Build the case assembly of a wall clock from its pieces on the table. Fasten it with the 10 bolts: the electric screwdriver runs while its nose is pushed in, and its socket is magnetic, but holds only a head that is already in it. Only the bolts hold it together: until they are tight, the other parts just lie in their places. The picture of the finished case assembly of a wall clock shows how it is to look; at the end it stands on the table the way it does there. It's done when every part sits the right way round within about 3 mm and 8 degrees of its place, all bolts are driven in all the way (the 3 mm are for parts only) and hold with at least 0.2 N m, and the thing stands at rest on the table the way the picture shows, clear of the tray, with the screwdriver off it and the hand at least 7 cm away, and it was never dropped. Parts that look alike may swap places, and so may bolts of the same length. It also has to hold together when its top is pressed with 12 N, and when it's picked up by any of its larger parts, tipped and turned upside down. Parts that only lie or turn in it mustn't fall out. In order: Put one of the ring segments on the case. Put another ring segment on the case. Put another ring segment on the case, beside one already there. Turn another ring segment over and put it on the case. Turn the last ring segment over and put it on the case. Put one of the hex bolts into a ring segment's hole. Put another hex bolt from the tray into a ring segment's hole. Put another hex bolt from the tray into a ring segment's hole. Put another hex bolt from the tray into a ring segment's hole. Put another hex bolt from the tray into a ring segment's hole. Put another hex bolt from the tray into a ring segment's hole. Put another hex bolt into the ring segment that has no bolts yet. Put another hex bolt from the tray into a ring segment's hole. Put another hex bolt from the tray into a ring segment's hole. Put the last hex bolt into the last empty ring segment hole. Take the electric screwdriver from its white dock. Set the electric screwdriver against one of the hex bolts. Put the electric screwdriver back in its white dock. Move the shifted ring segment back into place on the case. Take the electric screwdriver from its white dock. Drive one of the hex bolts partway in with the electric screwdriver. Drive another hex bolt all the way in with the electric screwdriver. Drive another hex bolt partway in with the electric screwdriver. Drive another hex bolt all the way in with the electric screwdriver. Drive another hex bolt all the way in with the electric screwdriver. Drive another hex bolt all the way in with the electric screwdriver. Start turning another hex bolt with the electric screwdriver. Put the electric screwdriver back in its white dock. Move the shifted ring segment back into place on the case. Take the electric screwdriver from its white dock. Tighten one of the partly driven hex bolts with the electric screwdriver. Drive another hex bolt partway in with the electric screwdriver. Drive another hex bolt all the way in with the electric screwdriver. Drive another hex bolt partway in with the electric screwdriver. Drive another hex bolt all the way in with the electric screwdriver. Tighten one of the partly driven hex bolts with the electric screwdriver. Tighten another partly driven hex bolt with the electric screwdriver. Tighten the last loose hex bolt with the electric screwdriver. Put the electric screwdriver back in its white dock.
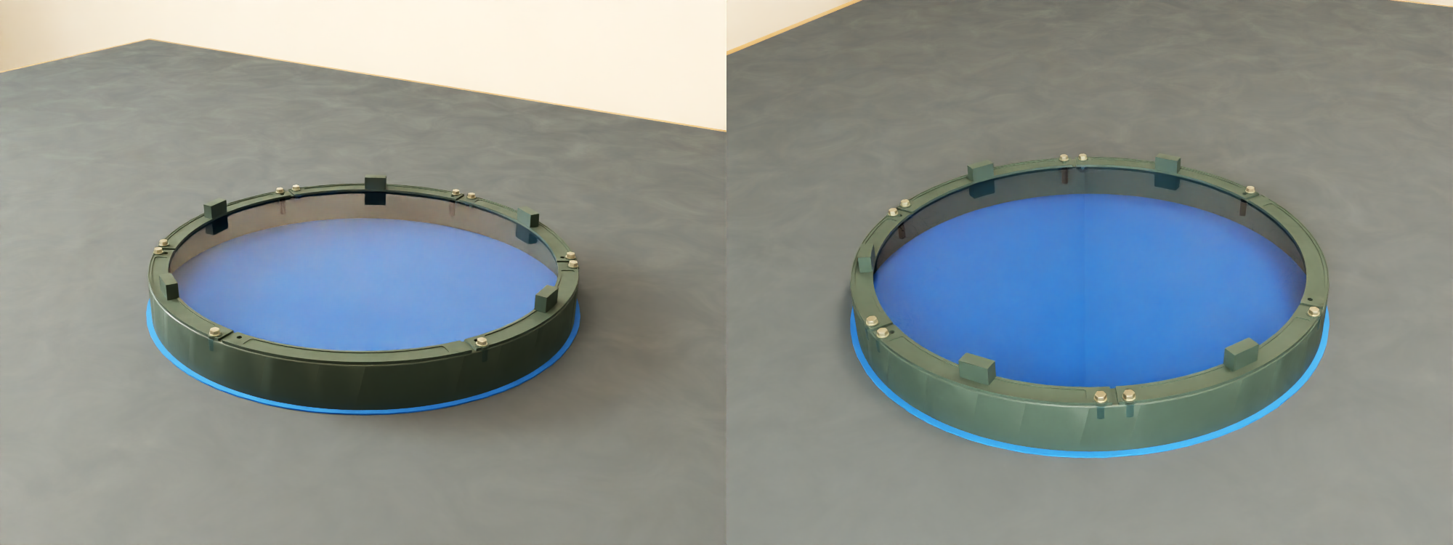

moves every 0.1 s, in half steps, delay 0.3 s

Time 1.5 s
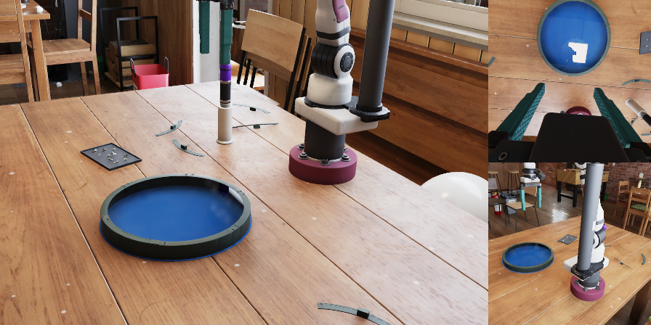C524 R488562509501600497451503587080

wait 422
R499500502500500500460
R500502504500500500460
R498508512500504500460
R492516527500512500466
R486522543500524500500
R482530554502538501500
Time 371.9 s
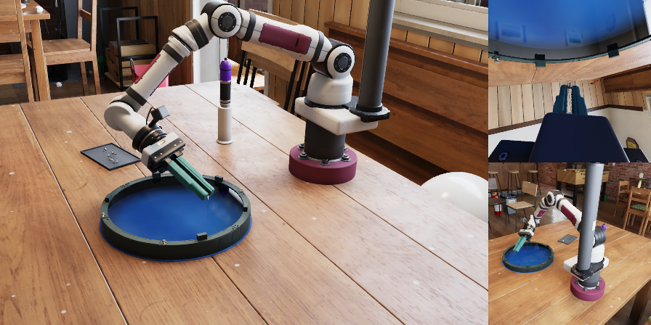C524 R488622481572545446565487575006

R508536489486498501500
R502526496493500501500
R501516498
R501508498
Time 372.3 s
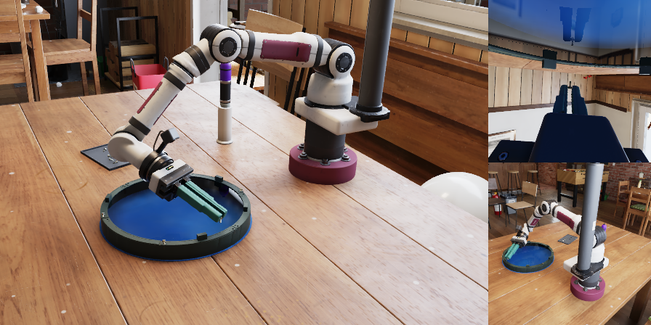C524 R494628472576534445558502582006

hold
hold
hold
hold
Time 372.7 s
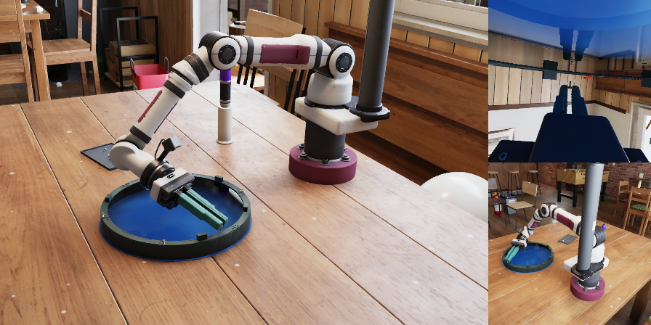C524 R494631471576533444558503581006

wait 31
R501500503
R505502507
R513502514
R519502519
R522504523
R519506519
R512508516
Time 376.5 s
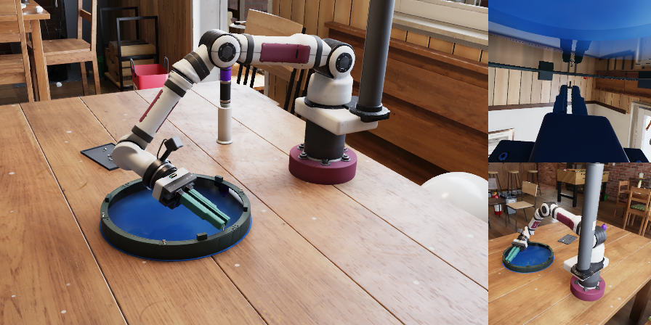C524 R495631473576533444558503581006

R507508508
R504506505
R502506501
R499506502
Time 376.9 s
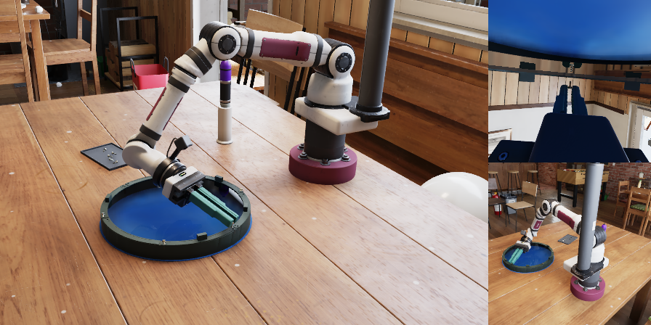C524 R499632477576533444558504581006

R498504499
hold
R501502498
R503502499
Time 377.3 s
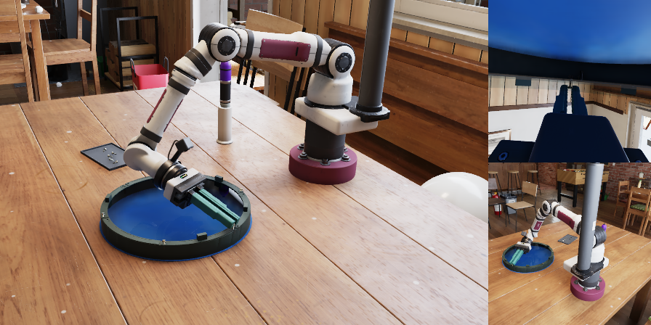C524 R499633478576533444558503582006

R504502502
hold
R499502502
hold
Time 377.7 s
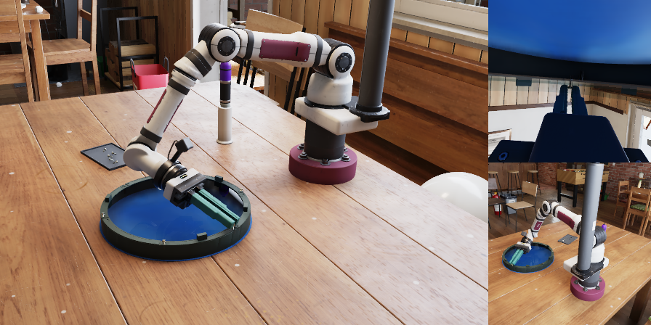C524 R499633477576533444558503581006

R497502501
hold
R498502499
hold
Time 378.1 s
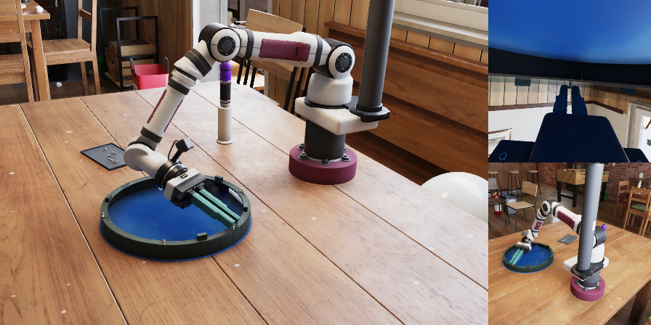C524 R500633478576533444558503582006

R500502500
hold
R500502500
hold
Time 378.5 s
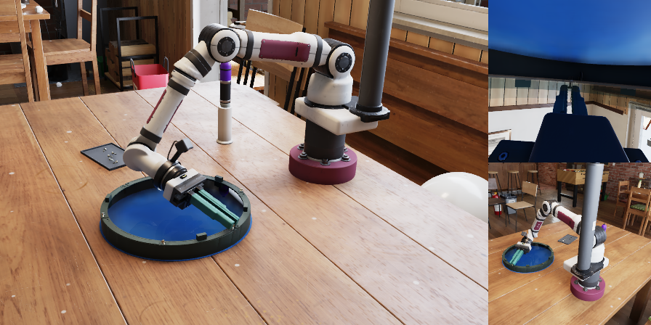C524 R499634478576533445558503582006

hold
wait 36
R500502500500500500514
R500502500500500500505
hold
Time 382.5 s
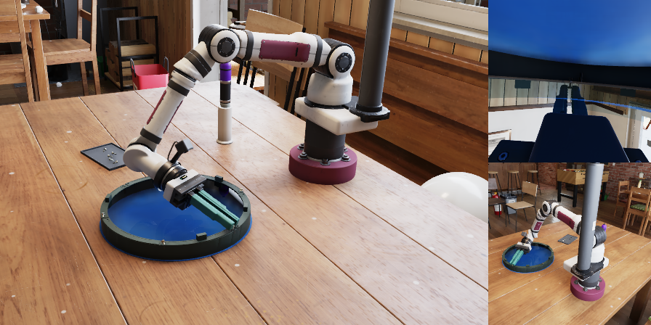C524 R499634478576533444558503582006

hold
hold
hold
R500498500
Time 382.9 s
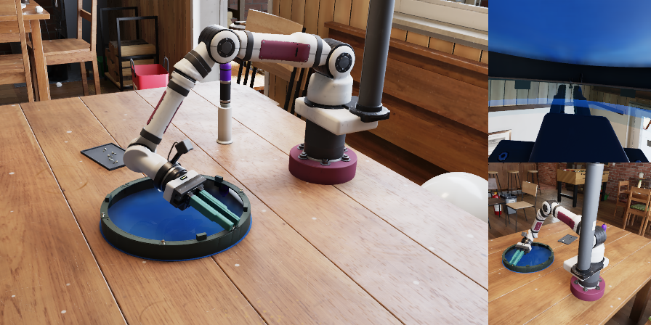C524 R499634478576533444558503582011

R500494500
R500484500498500504500
R499470502496498507500
R492460511492496511500
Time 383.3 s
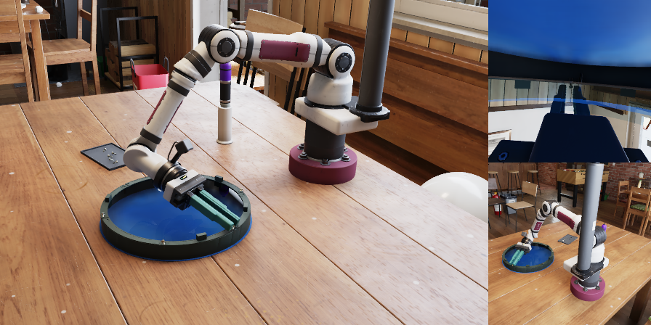C524 R499634478576533444558503582011

R478460529489494517500
R463470548485492524500
R450484564482492529500
R441496571482492533500
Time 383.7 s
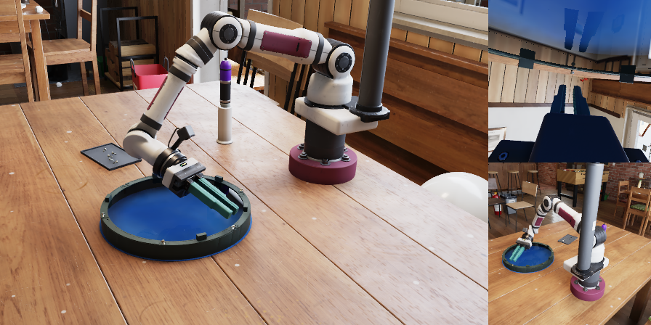C524 R498627479575536444556511582011

R440502570483492536500
R440504570485490537500
R442506569484488539500
R442508569484484542503
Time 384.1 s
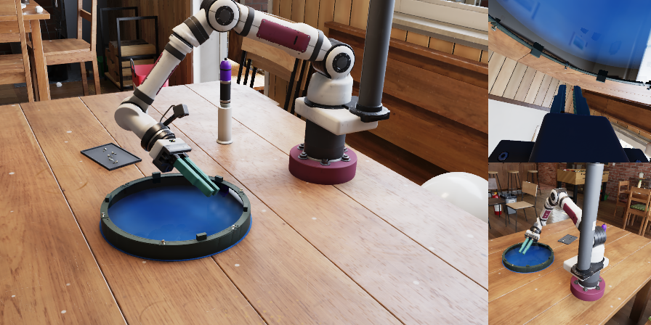C524 R487624493568545443547533582011

R441508571487482541500
R441508571489480542500
R442508569491478543500
R442508569493476542500
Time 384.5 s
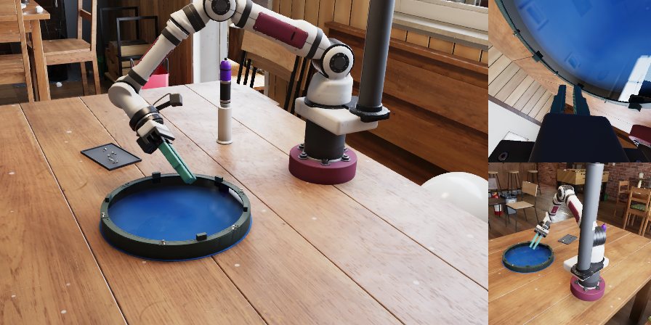C524 R475626508559556442526554580014

R444508570494474540500
R445508573496472541500
R444508574498472542500
R444508574499470540500
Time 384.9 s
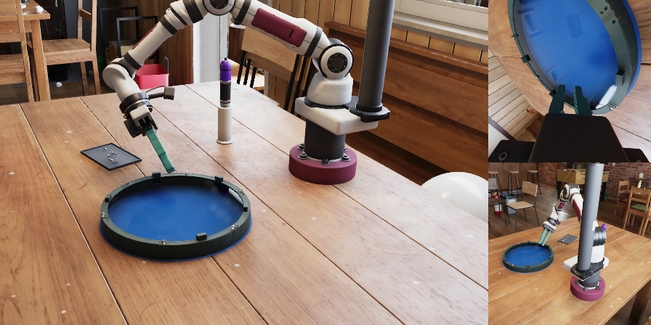C524 R461628525548570447491564577014

R440506572502468538500
R441506571505468537500
R441506571505466537500
R441506571506466535500
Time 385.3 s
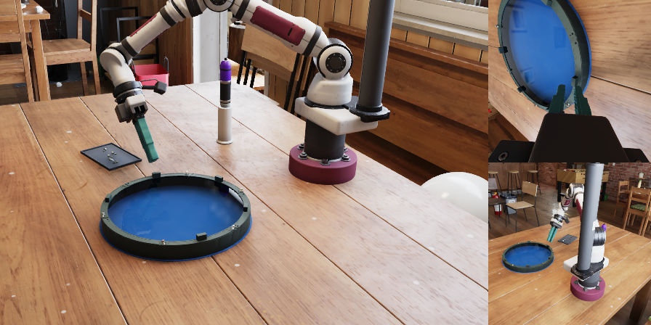C524 R451629539538580454461559571014

R440506572508466532500
R439508574511466531500
R438508573512466529500
R438506573513468527500
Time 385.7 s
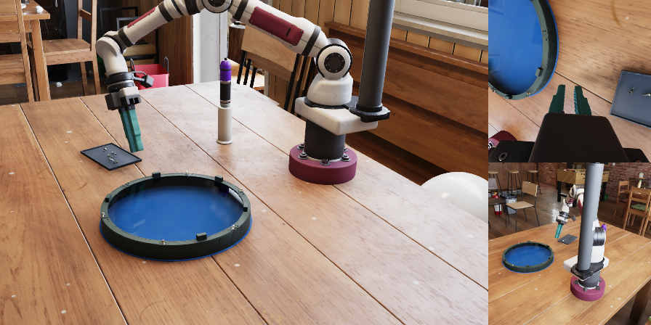C524 R439630555527590465432543559014

R437504575514468525500
R438508578514468524500
R436516577515470522500
R441526571516474517500
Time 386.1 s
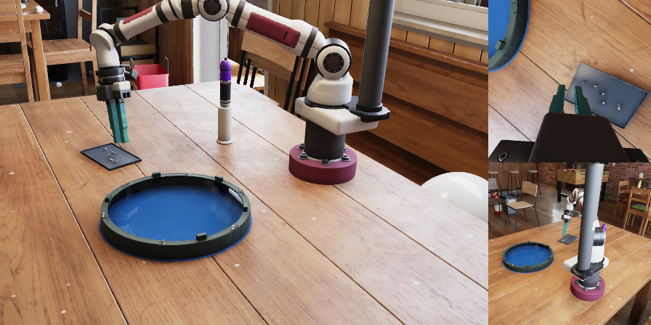C524 R426631571516596477413524543014

R453538554513478514500
R469544536509486512500
R483536518507492508500
R493526505
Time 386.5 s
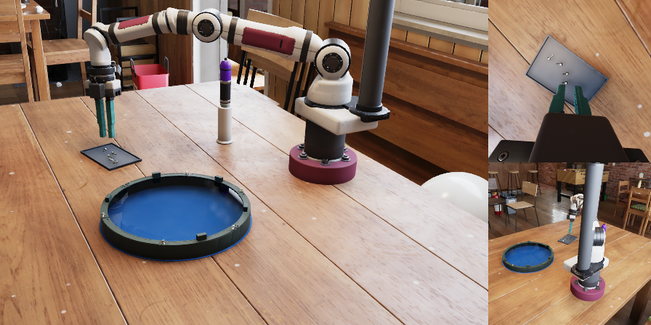C524 R414635586507599489403509524014

R496516500
R498510499
hold
hold
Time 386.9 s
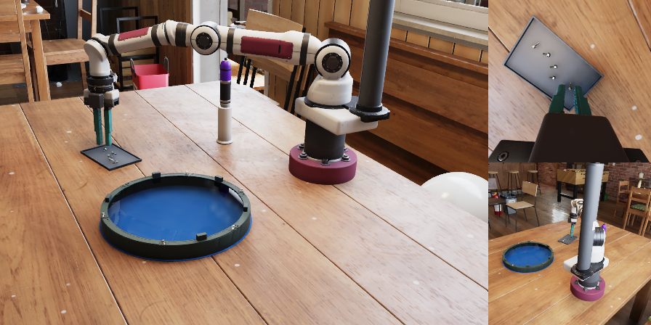C524 R411642589503600493402504519014

R499498502500498500500
hold
R500500500500500500500
hold
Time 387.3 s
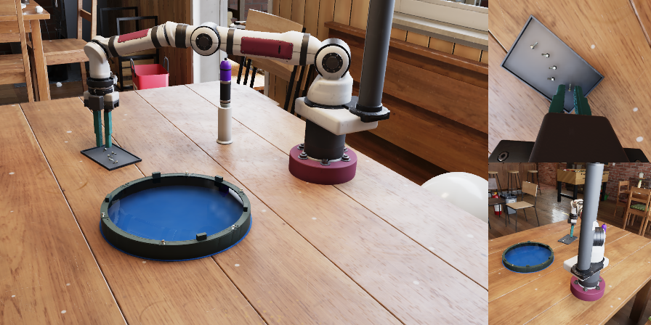C524 R411643589503600493402504519014

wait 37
R501502503
R502504505500502500500
R502508508500506500500
R502512508500508500500
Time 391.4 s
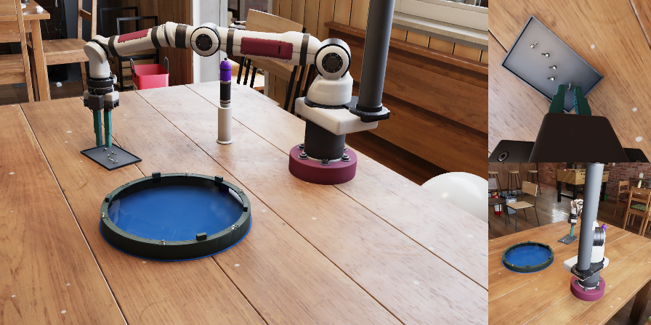C524 R411643590503600493402504519014

R502514505
R501514503500502500500
R499510502
R499506502
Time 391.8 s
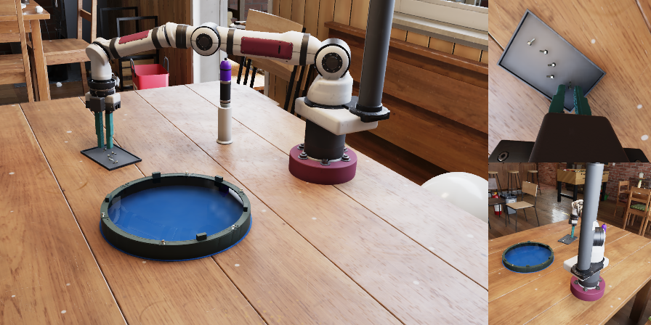C524 R411645591503600493403504523014

hold
hold
R502504501500500500486
hold
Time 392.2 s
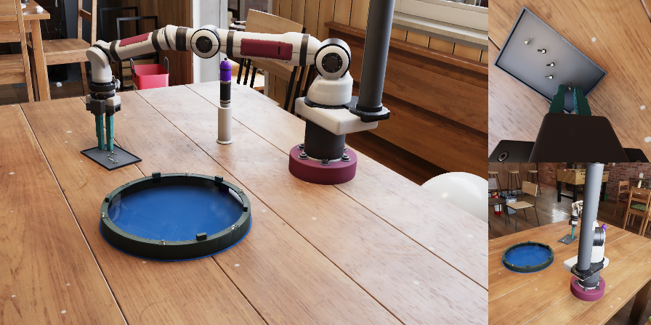C524 R411646591503600493403504523014

hold
hold
hold
hold
hold
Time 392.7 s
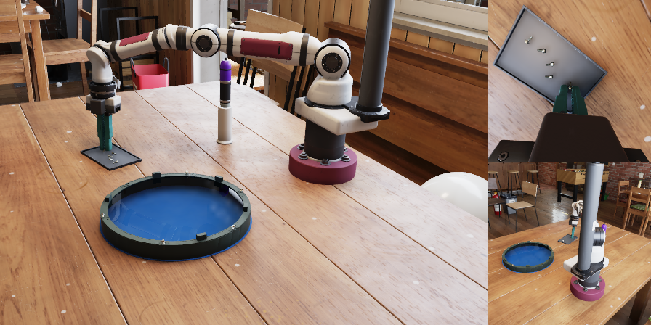C524 R411646591502600493403504523006

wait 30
R500500500
R500496500
R505486496503498499500
R511474488505498496500
R523470467511494488500
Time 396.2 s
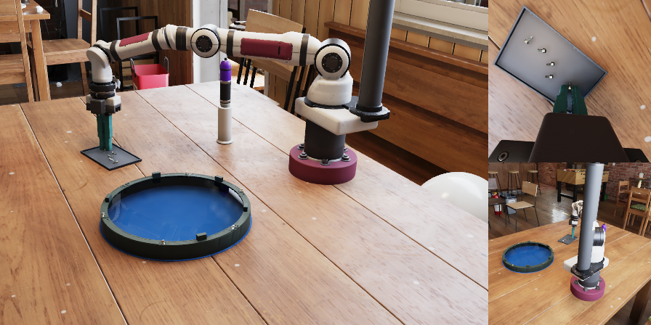C524 R411646591503600493403504523006

R535474448519490481500
R543480437527486476500
R548484433532484474500
R545488433537482477500
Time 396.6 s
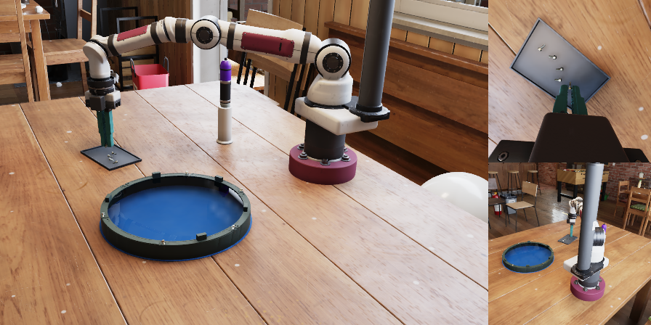C524 R414641587508600500402508520006

R542490434540480481500
R541490436544480485500
R540488438547478489500
R539484439547476493500
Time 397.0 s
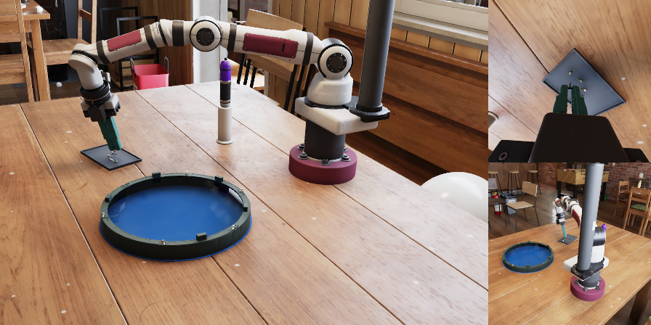C524 R423637573522594526403519512006

R537484440546474500500
R533482443543472505500
R530482441541470508500
R529484438541470513500
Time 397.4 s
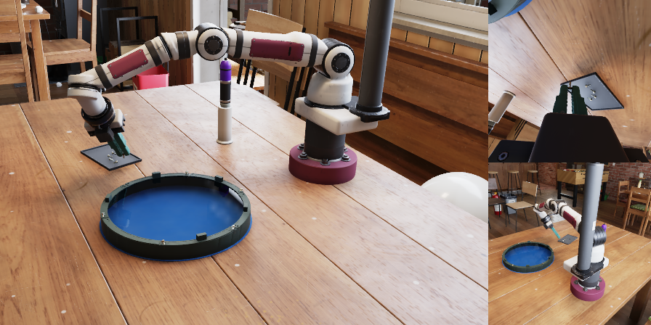C524 R432633558517576563402522501006

R527484437536468517500
R526484435532466520500
R526486430528468520500
R525494432524470520500
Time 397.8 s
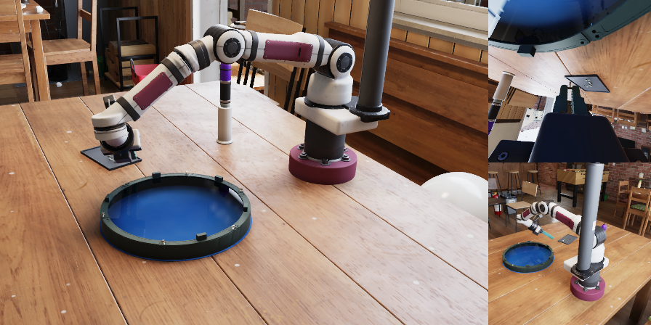C524 R437630547497557582402516486006

R524502438518474517500
R517512459511482513500
R508518481505490507500
R501518494
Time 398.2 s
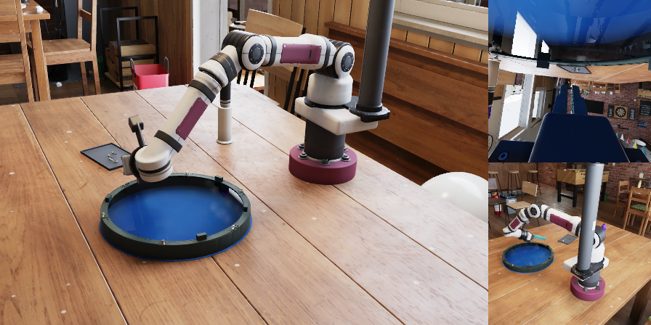C524 R442627532469538587407506465006

R499512497
hold
hold
hold
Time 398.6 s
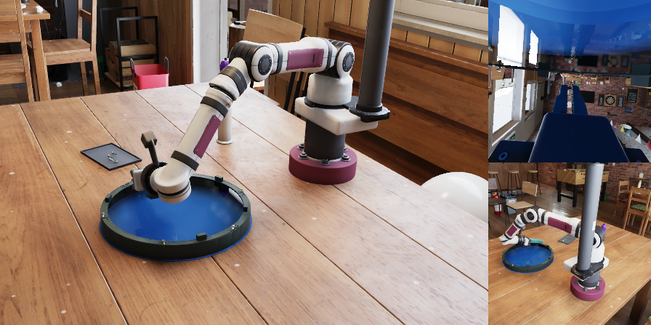C524 R443630528462532587409504459006

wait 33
R496500498
R488500496
R480502496
R472502494
R470504493
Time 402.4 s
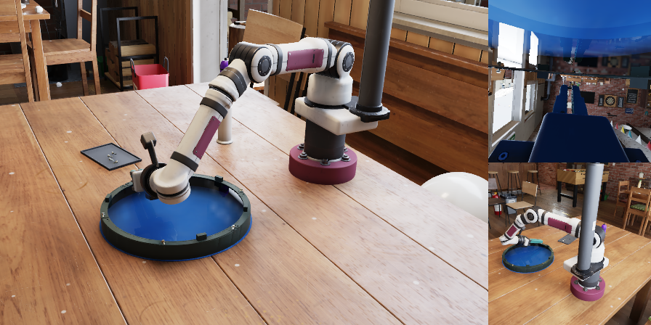C524 R443631527462533587409504459006

R475506491
R483508493
R490510497
R495508497
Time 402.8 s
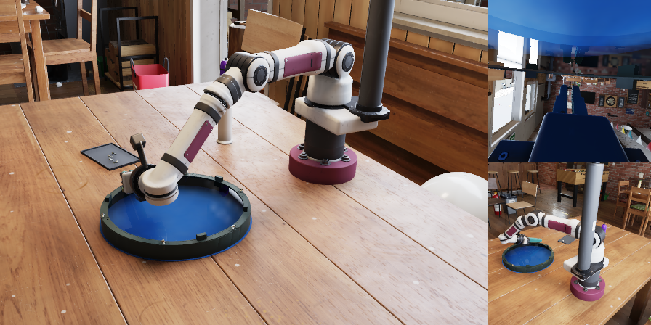C524 R438631526463533587409504459006

R498506499
R500504500
hold
R500502500
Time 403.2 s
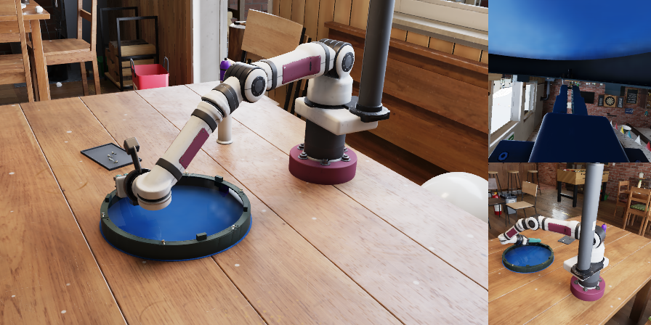C524 R435633525462533587409504459006

hold
hold
R498502499
hold
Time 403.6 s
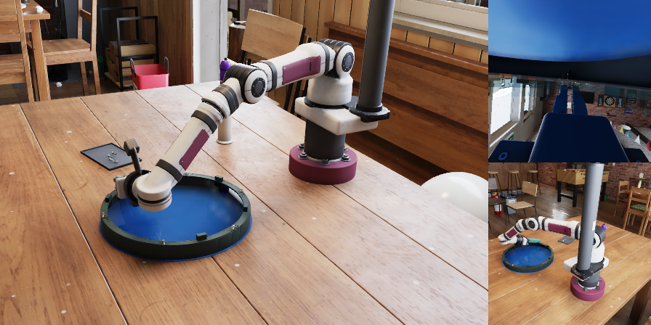C524 R435633525462532587409504459006

R501502498
hold
hold
R502500501
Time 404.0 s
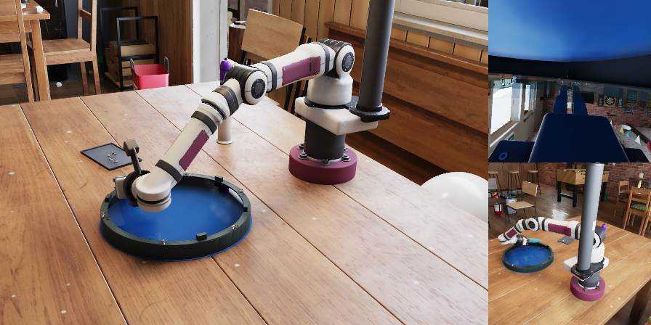C524 R435633525462532587409504459006

hold
R500500500
R499502502
R499504502
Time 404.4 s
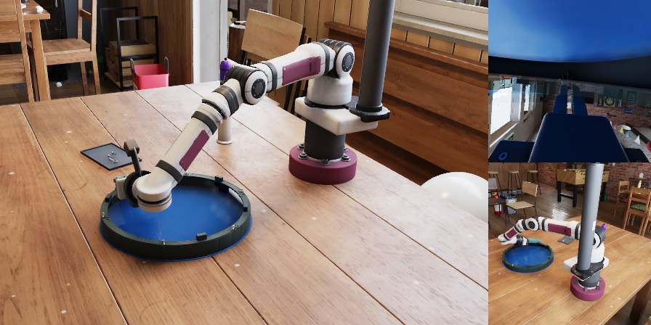C524 R435634525462533587409504459006

R500502500
hold
hold
hold
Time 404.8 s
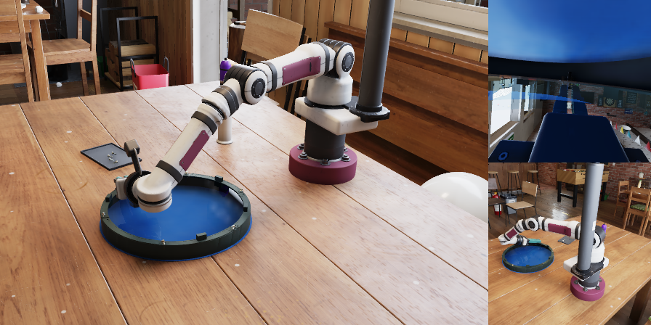C524 R435634525462533587409504459006

hold
hold
hold
hold
